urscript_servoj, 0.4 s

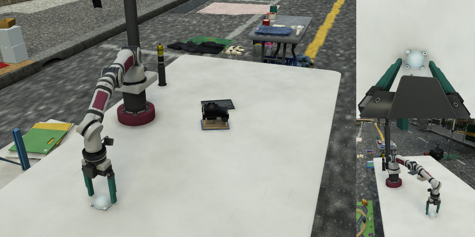R joints 70 80 25 -27 90 -6, 199 -543 790, 0 0 -100, -100 1 0, 75. Camera 815 -1242 1535, -39 79 -47, 91 42 -4
servoj([1.2214, 1.3922, 0.4304, -0.4662, 1.5754, -0.1052])
rq_move(15)

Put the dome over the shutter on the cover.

servoj([1.2216, 1.4243, 0.4034, -0.4623, 1.5658, -0.1011])
